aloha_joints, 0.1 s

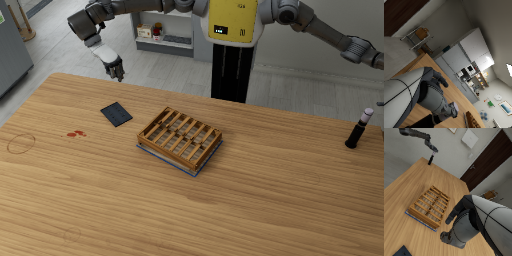R joints 49 77 -23 102 112 -82 -33, 597 -377 1053, 0 0 -100, 35 94 0, 10, tips 15 32 134, 16 70 135, 7 47 80, -11 44 71. L joints -7 62 38 63 137 -85 14, 436 671 976, 22 -98 -2, -97 -22 7, 36, tips 14 -22 138, 20 -97 133, 5 -52 93, -11 -44 78. Torso joints 667. Base. Camera 1480 176 1816, -66 -18 -73, -26 97 -1
[-0.129, 1.085, 0.670, 1.102, 2.395, -1.488, 0.241, 0.35, 0.014, -0.022, 0.138, 0.020, -0.097, 0.133, 0.005, -0.052, 0.093, -0.011, -0.044, 0.078, 0.847, 1.346, -0.403, 1.777, 1.957, -1.432, -0.577, 0.10, 0.015, 0.032, 0.134, 0.016, 0.070, 0.135, 0.007, 0.047, 0.080, -0.011, 0.044, 0.071, 0.667, 0.000, 0.000, 0.000]

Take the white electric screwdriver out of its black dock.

[-0.129, 1.085, 0.670, 1.102, 2.395, -1.488, 0.241, 0.00, 0.028, -0.094, 0.111, 0.024, -0.085, 0.115, 0.005, -0.087, 0.119, -0.014, -0.077, 0.112, 0.847, 1.346, -0.403, 1.777, 1.957, -1.432, -0.577, 0.10, 0.015, 0.032, 0.134, 0.016, 0.070, 0.135, 0.007, 0.047, 0.080, -0.011, 0.044, 0.071, 0.667, 0.000, 0.000, 0.000]
